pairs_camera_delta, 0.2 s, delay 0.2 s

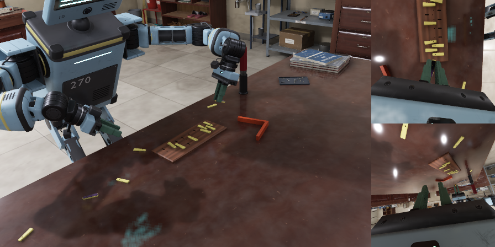R -229 24 1152, 79 37 49, -32 -44 84, 26. L 131 -101 1407, -27 92 28, -50 -38 78, 11. Base. Camera 731, -8 -87 -48

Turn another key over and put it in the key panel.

R: position x=+31 y=-22 z=+3 rotation rx=+6.8 ry=-2.8 rz=-21.5 | L: position x=-78 y=+6 z=-70 rotation rx=-11.9 ry=-11.9 rz=+13.8 grip=-10 | base forward=+0 left=+0 turn_left=+0.0
